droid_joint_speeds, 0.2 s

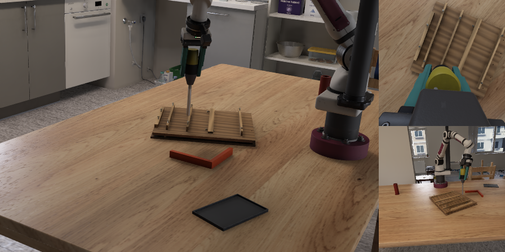R joints -31 31 86 -40 71 68, 433 169 199, 21 -23 -95, -74 -67 0, 38. Camera -309 1556 567, 44 -84 -32, -87 -49 6

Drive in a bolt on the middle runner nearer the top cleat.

[0.00, 0.01, -0.01, 0.00, 0.00, 0.00, 0.65]
